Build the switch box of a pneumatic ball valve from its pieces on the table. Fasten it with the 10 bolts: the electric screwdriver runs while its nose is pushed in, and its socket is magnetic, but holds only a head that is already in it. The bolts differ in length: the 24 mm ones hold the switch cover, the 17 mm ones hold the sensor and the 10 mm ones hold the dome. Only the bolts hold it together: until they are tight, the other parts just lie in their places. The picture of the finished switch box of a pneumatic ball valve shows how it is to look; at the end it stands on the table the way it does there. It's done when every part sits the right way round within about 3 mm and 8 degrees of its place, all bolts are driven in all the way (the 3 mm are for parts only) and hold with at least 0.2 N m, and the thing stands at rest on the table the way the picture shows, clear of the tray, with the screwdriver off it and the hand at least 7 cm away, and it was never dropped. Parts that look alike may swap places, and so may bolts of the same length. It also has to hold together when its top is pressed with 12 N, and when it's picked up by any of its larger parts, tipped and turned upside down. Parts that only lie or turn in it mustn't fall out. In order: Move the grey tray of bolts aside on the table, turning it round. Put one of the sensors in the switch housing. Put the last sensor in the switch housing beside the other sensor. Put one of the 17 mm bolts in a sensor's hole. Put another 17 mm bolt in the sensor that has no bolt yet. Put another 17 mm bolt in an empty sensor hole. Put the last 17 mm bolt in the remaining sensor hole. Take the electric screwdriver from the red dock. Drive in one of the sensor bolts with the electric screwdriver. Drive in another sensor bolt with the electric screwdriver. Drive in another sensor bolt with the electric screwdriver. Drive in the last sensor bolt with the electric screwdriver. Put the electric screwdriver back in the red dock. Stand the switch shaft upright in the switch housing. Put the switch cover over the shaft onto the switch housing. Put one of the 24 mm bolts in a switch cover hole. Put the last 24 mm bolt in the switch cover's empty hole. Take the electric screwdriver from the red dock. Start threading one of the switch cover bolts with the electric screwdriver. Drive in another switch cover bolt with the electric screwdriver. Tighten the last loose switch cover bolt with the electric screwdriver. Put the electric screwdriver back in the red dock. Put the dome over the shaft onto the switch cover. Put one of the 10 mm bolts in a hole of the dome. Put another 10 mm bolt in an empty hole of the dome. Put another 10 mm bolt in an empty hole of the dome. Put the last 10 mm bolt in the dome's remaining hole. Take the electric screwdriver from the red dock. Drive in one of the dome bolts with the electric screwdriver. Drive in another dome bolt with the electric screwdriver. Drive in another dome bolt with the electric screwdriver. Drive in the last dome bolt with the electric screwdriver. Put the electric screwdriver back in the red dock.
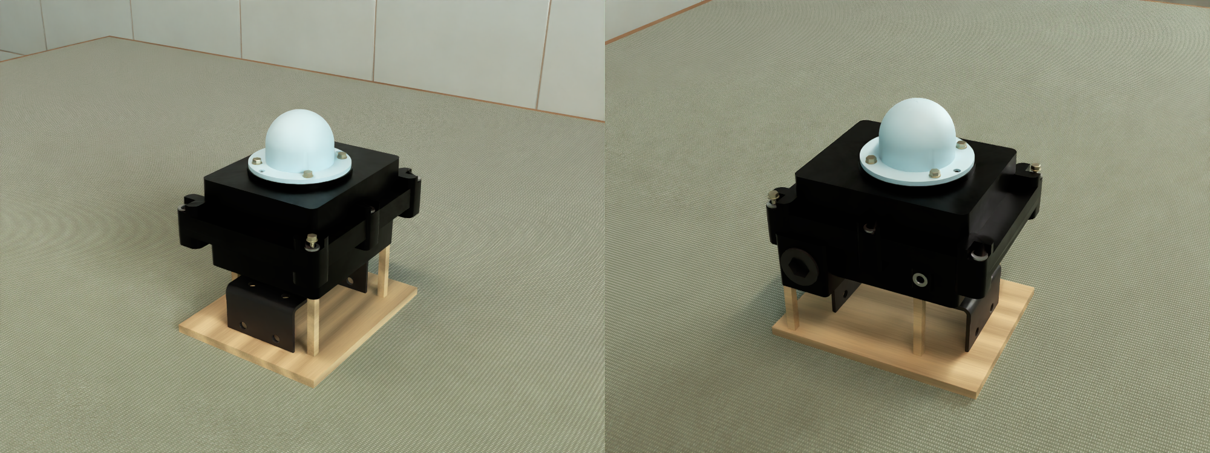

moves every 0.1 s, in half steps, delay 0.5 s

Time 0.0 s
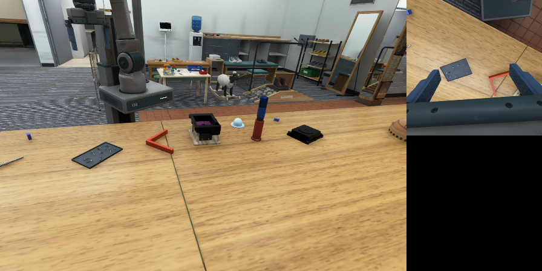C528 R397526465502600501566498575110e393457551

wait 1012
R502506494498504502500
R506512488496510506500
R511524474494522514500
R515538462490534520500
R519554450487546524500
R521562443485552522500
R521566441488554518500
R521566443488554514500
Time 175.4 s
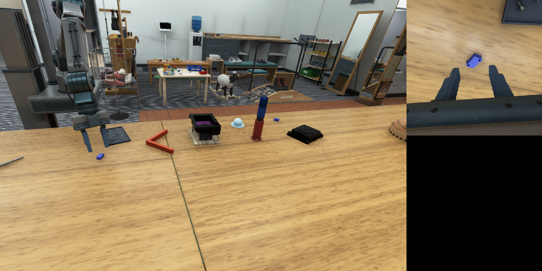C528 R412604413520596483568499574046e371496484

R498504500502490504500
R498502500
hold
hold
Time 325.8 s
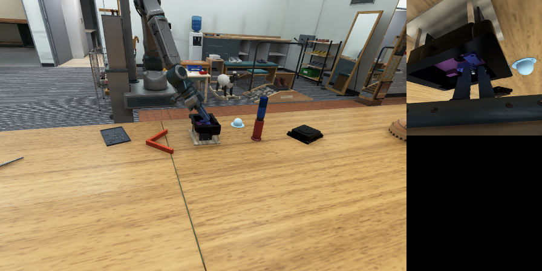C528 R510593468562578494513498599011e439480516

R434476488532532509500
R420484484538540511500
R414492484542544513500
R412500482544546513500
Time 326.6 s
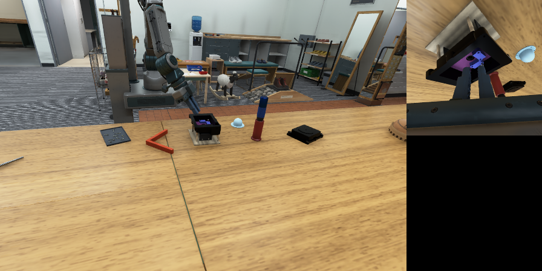C528 R492584465555584499543473586011e441474525

R408512482544548513500
R408514482544546511500
R408516482544546511500
R408518484544546511500
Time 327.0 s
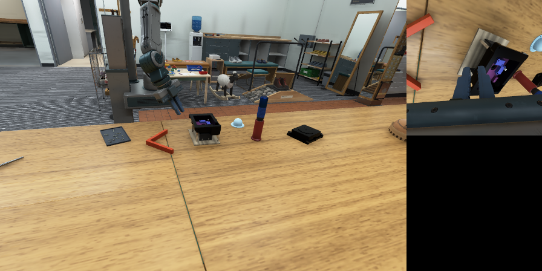C528 R476585462549587507567457560011e441476521

R410520486544546513504
R408522486544546513500
R408526482544546513497
R410528484542546511500
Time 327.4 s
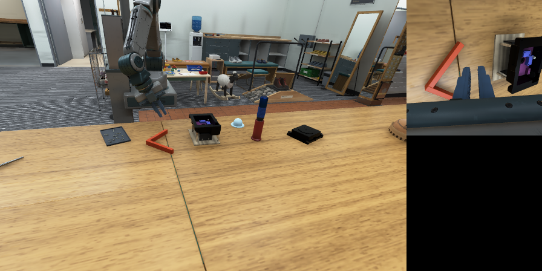C528 R456587457546587520586451514011e439483513

R414530484542544511500
R418536486542544511500
R422542488540542511500
R428544490534538509500
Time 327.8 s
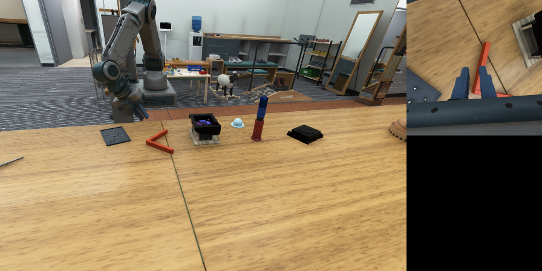C528 R437591453547583532588462471012e434494502

R438540490528530509500
R454534491520522506500
R472524493514514504500
R488512498
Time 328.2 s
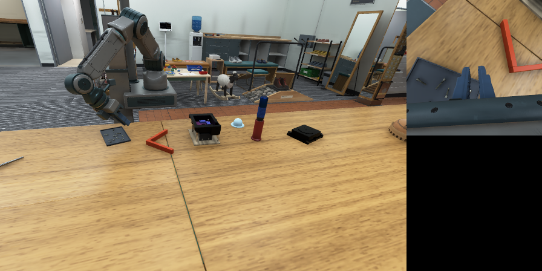C528 R420599449551576540575482437012e425510493

R496504500502502500500
hold
hold
hold
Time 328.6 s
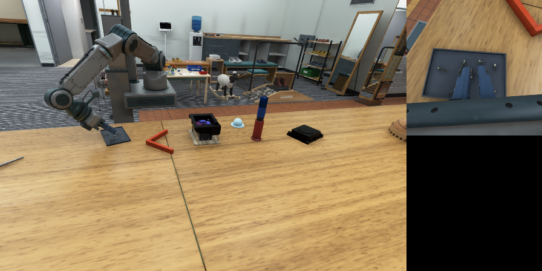C528 R410606447555572543564496423012e417522488

hold
hold
hold
hold
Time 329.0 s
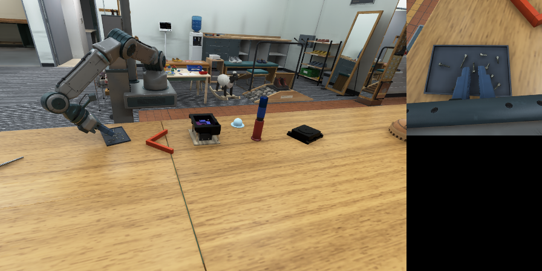C528 R410606447555571543563497423012e416523488

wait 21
R502502502
R502504504
R504506504
R506506504
R508508506500502500500
R506508506
R506506504
R506506502
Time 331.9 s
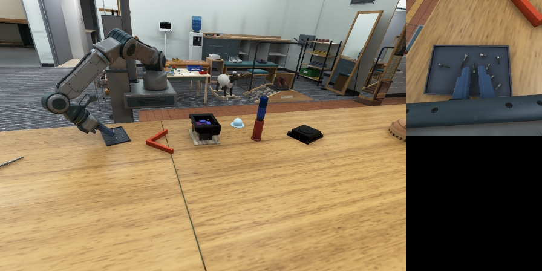C528 R410607448555571543563497423012e417523488

R504506502
R502506504
R500504502
R500500500
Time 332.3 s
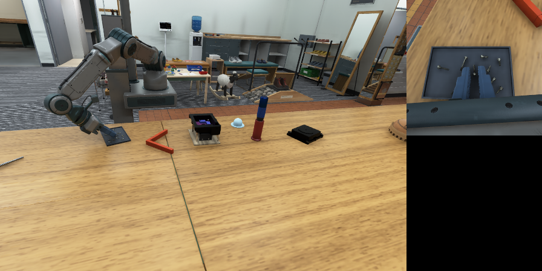C528 R411609449556571542562497422012e417522488

R500500500
hold
hold
hold
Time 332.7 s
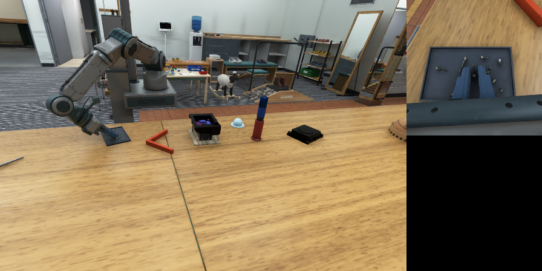C528 R412609449556571542563497422012e418522488

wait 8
R500500500500500500495
hold
R500500502500500500497
hold
hold
hold
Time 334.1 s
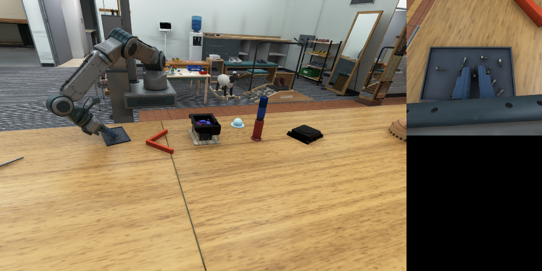C528 R412609449556571542563497422007e418522488

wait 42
R500496498
R498492496
R498484496498498500500
R500476496494494498500
R512462496488488496500
R528452499484480494500
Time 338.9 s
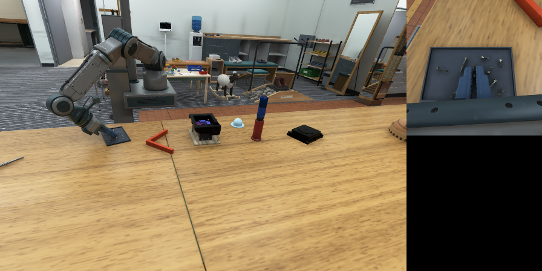C528 R412609449556571542563497422006e418522488

R546444503476470489500
R560444507468462487500
R568446512464458485500
R572452512464458485500
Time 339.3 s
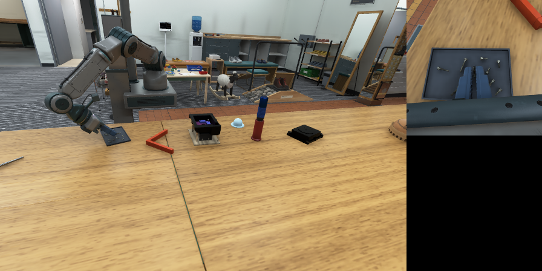C528 R412606448555572542565494424006e418519489

R572460514464456485500
R572466514462456485500
R574472516462456485500
R574478514462456485500
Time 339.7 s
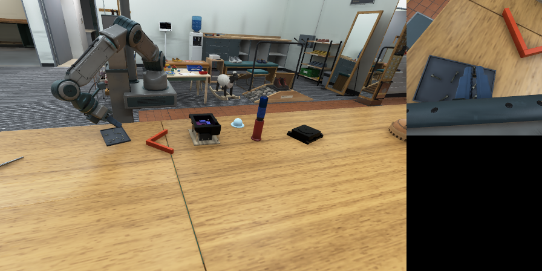C528 R424593450552576539580474446006e426505495

R576480512462454483500
R574482512462456483500
R574484512462456485500
R576486510462456485500
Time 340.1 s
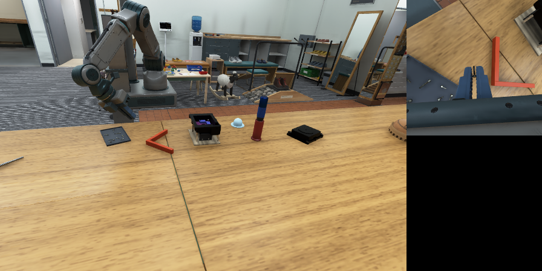C528 R438586453548581534588455482006e432492504

R578488510462456485500
R576492512462456483500
R572494516462456483500
R572494516462456485500
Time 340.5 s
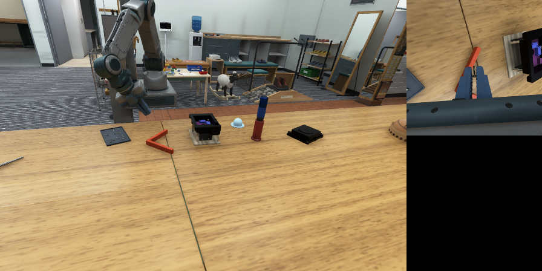C528 R452583456548583528582446518006e436484511

R572496514462456485500
R574498514462456485500
R572502514462456483500
R574504514462456483500
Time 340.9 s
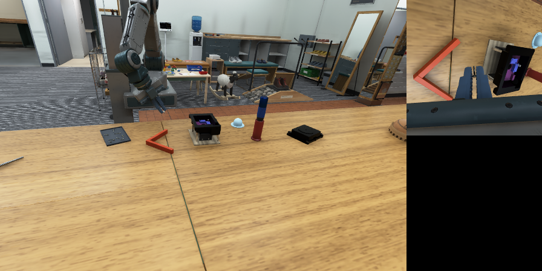C528 R468581459550584520561449560006e438479517

R574510514462456483500
R574514512462456485500
R566518510464460485500
R558520509468464487500
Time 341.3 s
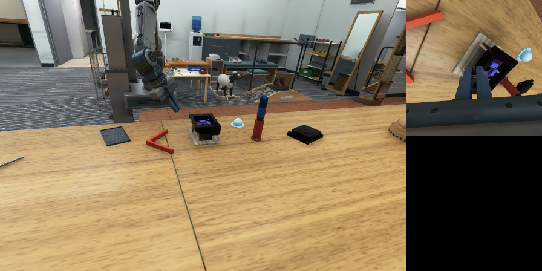C528 R483581462553583514533464587006e439477520

R542518509478474489500
R530512507486482494500
R514506502492492498500
hold
